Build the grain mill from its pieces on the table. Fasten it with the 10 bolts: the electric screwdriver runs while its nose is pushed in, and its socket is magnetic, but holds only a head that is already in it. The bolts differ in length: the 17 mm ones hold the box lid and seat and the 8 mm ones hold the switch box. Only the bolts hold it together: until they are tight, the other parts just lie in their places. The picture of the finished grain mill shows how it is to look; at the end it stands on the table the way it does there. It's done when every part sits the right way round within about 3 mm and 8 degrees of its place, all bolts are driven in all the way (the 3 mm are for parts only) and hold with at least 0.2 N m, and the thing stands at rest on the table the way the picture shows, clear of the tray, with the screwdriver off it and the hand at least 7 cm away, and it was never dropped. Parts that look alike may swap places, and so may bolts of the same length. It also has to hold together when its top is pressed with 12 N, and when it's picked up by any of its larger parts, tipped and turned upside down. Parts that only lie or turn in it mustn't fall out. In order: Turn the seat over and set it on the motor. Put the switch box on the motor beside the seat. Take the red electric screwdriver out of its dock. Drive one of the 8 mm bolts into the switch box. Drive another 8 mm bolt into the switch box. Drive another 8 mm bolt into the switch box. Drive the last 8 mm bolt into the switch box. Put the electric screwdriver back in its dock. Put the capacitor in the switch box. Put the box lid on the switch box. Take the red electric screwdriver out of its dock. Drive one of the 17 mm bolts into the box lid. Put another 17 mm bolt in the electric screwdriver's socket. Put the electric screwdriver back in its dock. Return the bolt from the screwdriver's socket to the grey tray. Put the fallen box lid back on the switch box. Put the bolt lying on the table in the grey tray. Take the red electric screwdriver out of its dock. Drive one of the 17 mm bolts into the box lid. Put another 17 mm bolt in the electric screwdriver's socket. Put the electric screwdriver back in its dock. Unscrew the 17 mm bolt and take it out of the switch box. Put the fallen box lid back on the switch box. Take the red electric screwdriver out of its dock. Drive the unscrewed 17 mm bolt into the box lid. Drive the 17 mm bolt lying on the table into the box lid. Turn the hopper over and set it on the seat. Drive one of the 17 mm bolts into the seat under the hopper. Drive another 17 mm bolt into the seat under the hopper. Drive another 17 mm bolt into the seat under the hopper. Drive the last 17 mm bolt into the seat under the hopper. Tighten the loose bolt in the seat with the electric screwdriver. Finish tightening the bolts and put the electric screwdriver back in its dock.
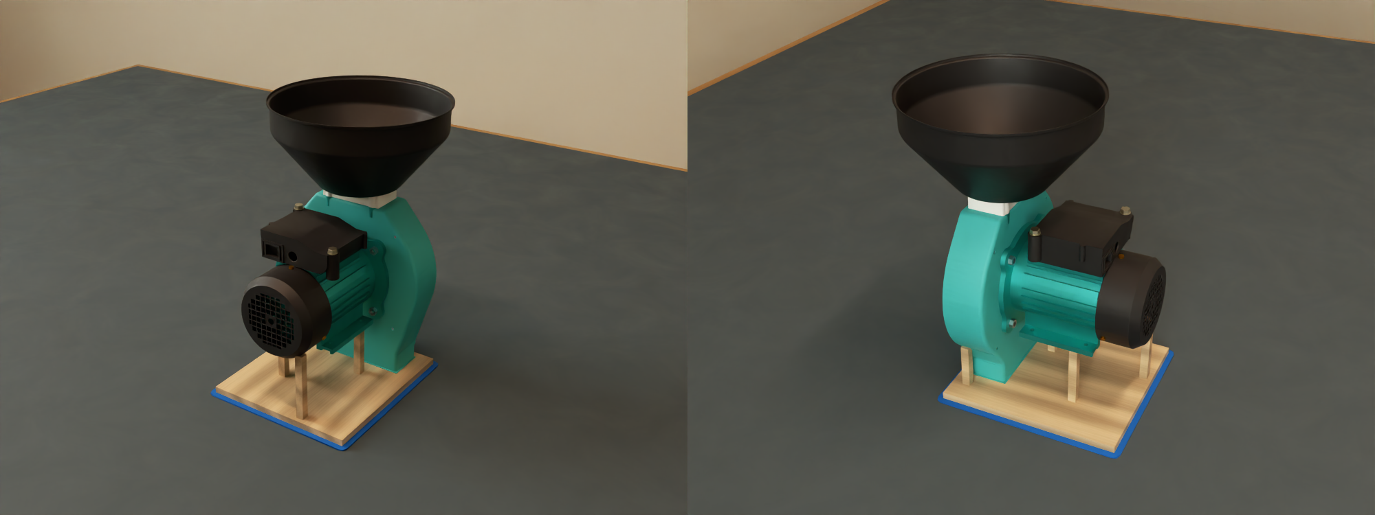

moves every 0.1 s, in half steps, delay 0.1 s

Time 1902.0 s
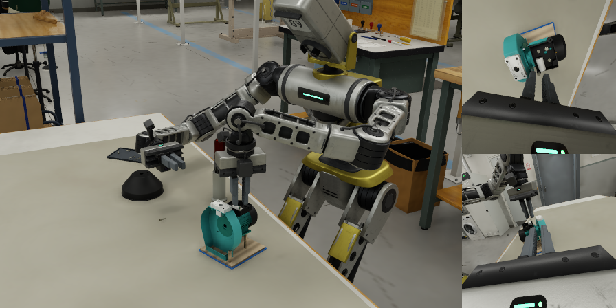C522 R468637563554497416416500446010e475648670 L507645526500600500598500519014e577605519

Re496508502 L498502500500588500500
L498496500500590502500e500492500
Re498506500 L500502500500590500500
L500498500500586500500e502492500
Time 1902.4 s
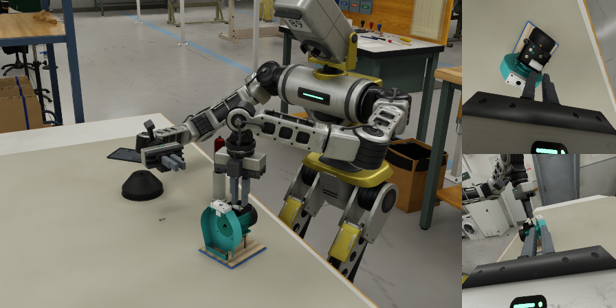C522 R468637563554497416416500446010e475648670 L506645526500600500584500445014e577605519

Re498506502 L502502500500584498500
L500498500500568500500e500494500
L500502500500546500500
L500498500500524502500
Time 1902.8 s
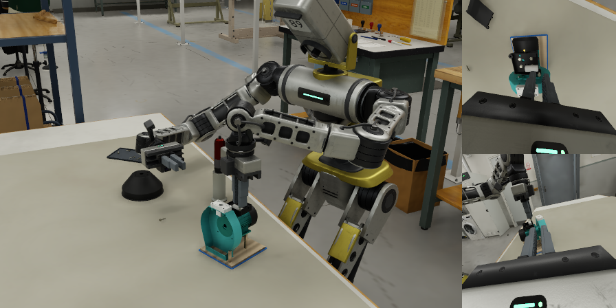C522 R468637563554497416416500446010e475648670 L507645526500600500542500409014e577604519

L500502500500508500500
hold
L500500500500500500500
hold
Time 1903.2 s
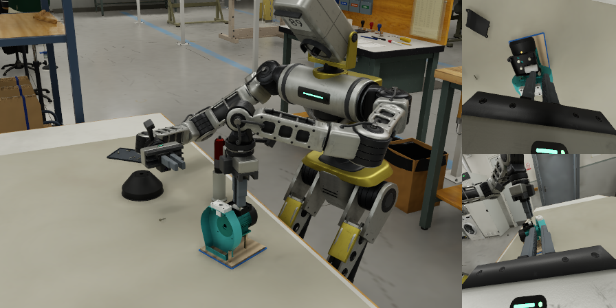C522 R468638563554497416416500446010e475648670 L507645526500600500535500406014e577604519

hold
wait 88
L500504500
L502508500
L502510500
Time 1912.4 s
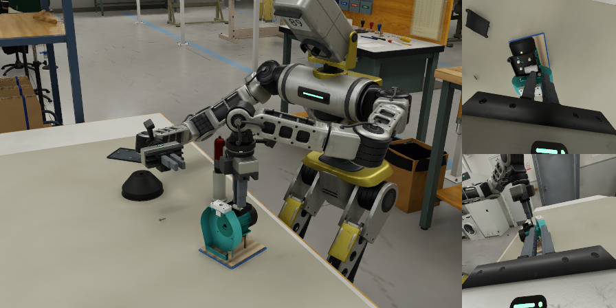C522 R468638563554497416416500446010e475648670 L507646526500600500535500406014e577605518

L502510500
L500508500
L500506500
L500504500
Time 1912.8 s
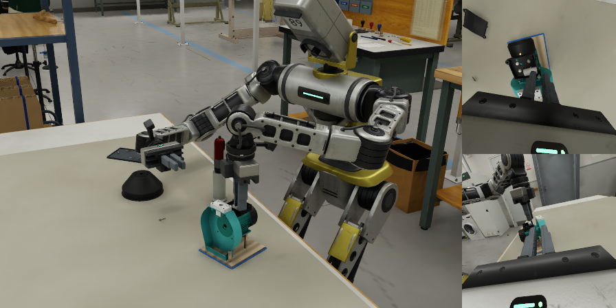C522 R468638563554497416416500446010e475648670 L507648526500600500535500406014e578606518

hold
hold
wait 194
L500500500500500500496
hold
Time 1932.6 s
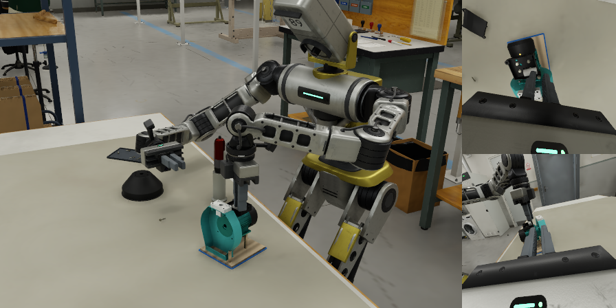C522 R468638563554497416416500446010e475648670 L507648526500600500535500406014e578606518

L500500500500500500497
hold
L500500500500500500497
hold
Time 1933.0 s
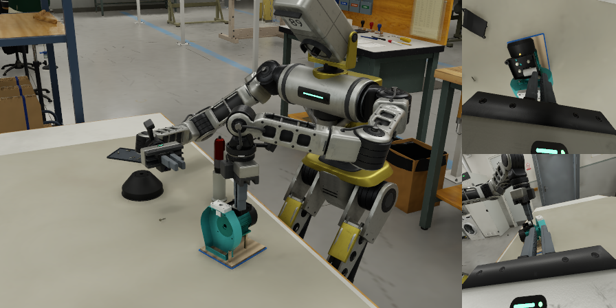C522 R468638563554497416416500446010e475648670 L507648526500600500535500406006e578606518

hold
L500500500500500500505
hold
hold
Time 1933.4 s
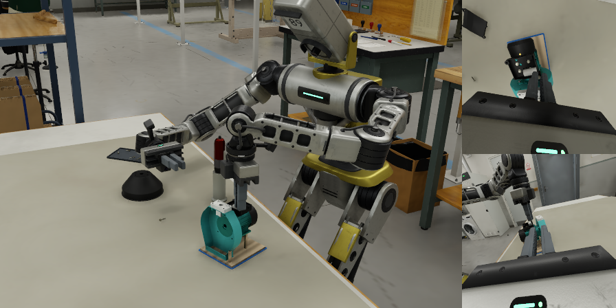C522 R468638563554497416416500446010e475648670 L507648526500600500535500406006e578606518

hold
hold
hold
hold
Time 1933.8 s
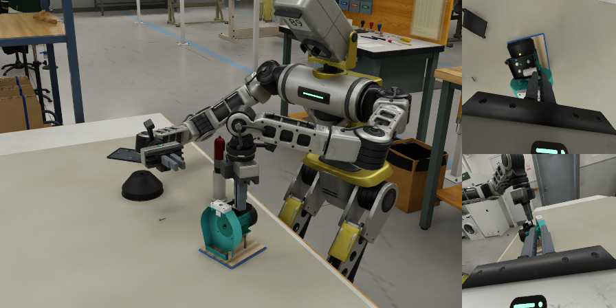C522 R468638563554497416416500446010e475648670 L507648526500600500535500406006e578606518

hold
hold
hold
hold
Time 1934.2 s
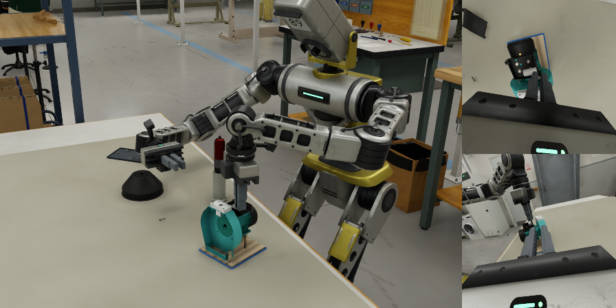C522 R468638563554497416416500446010e475648670 L507648526500600500535500406006e578606518

hold
hold
hold
hold
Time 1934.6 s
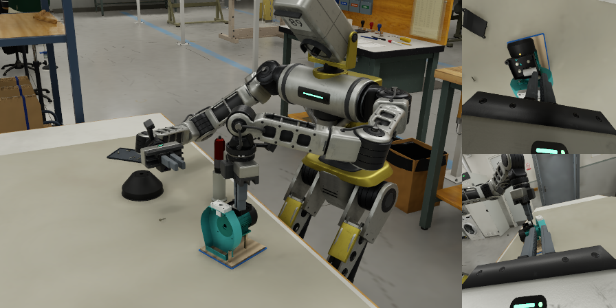C522 R468638563554497416416500446010e475648670 L507648526500600500535500406006e578606518

hold
hold
hold
hold
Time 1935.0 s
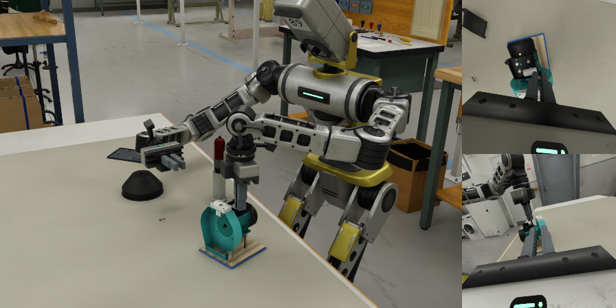C522 R468638563554497416416500446010e475648670 L507648526500600500535500406006e578606518

hold
hold
hold
hold
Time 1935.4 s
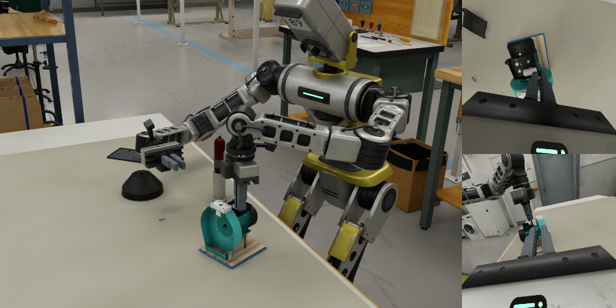C522 R468638563554497416416500446010e475648670 L507648526500600500535500406006e578606518

hold
hold
hold
hold
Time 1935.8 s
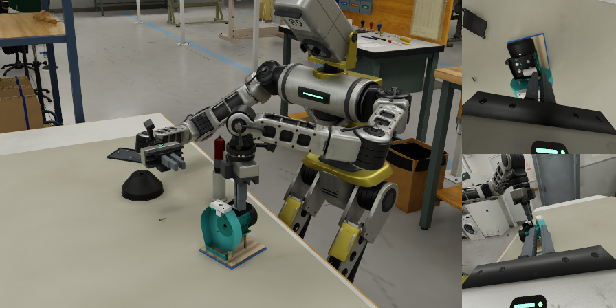C522 R468638563554497416416500446010e475648670 L507648526500600500535500406006e578606518

hold
hold
hold
hold
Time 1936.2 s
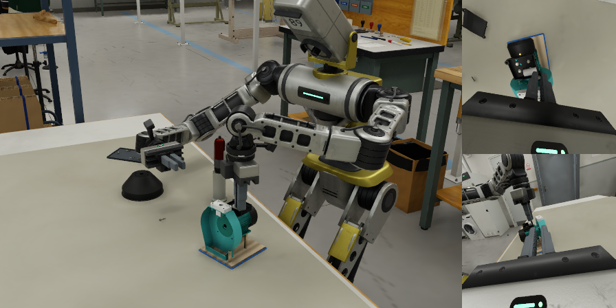C522 R468638563554497416416500446010e475648670 L507648526500600500535500406006e578606518

hold
hold
hold
hold
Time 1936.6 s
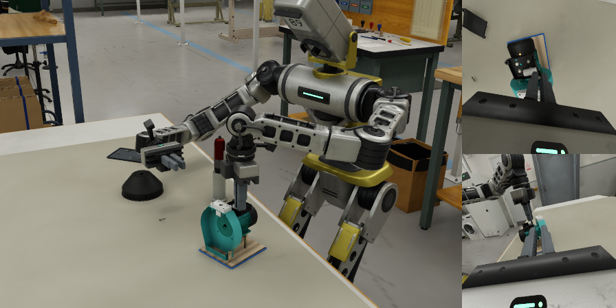C522 R468638563554497416416500446010e475648670 L507648526500600500535500406006e578606518

hold
L500500500500492500500
L500500500500466500500
L500500500500442500500
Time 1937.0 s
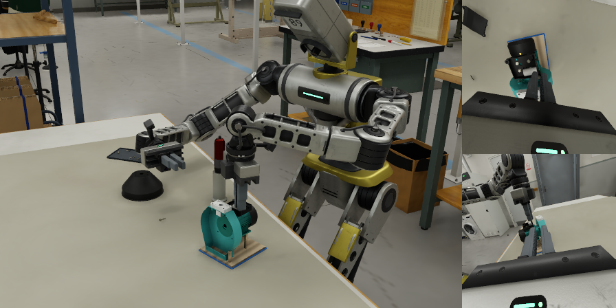C522 R468638563554497416416500446010e475648670 L507648526500600500546500411006e578606518

L500500500500434500500
L500498500500432500500
L500498500500432500500
L500498500500432500500e500496500
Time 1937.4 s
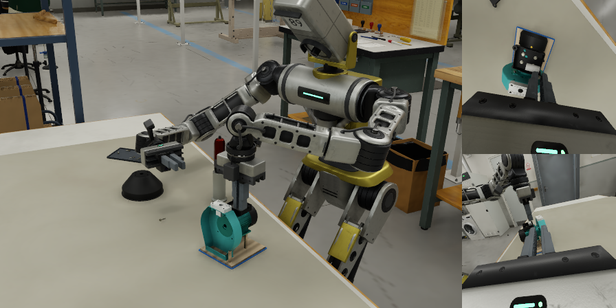C522 R468638563554497416416500446010e475648670 L507648526500600500580500440006e578607518

L500498500500432500500
L500498500500432500500
L500498500500432500500
L500498500500434500500
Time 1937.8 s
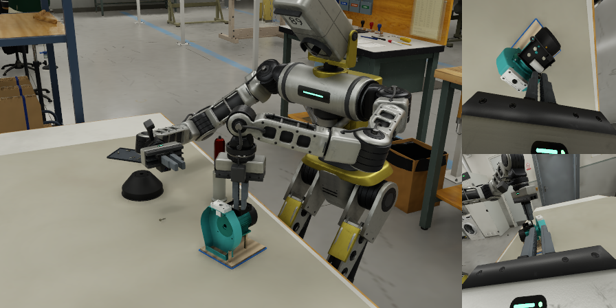C522 R468638563554497416416500446010e475647670 L507648526500600500599500489006e578607518

L500498500500434500500
L500498500500432498500
L500498500500432498500e500494500
L500498500500432500500
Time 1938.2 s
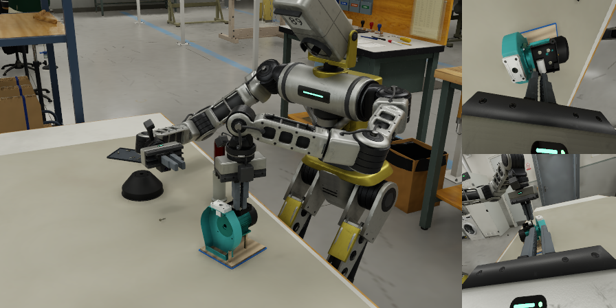C522 R468638563554497416416500446010e475648670 L507648526500600500589500545006e577607519

L502498500500432500500
L502498500500432500500
L502498500500432500500
L502498500500432500500
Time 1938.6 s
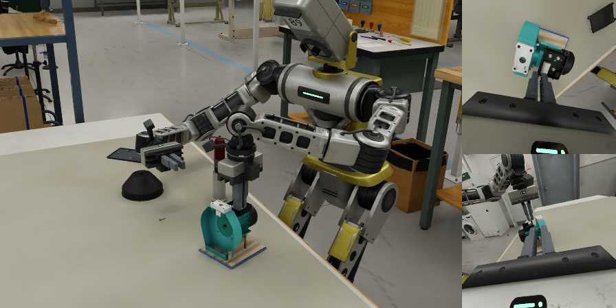C522 R468638563554497416416500446010e475648670 L507648526499600500554500584006e577608518

L502498500500432498500
L502498500500434498500
L502498500500434500500e500496500
Re500502500 L502498500500432500500
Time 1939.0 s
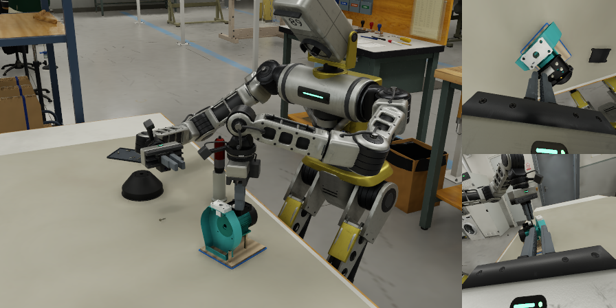C522 R468638563554497416416500446010e475647670 L507648526499600500506500600006e577609519

L502498500500432498500
L502498500500432498500e498498500
L502498500500432500500
L502498500500432500500
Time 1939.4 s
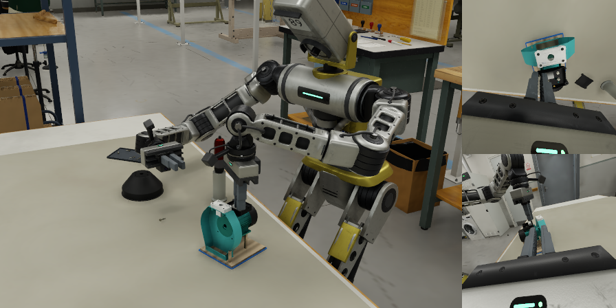C522 R468637563554497416416500446010e475648670 L507648525499600499454500589006e577609519

L502498502500432498500
L502498502500432500500
L502498502502434500500e504488498
L502498502502434500500
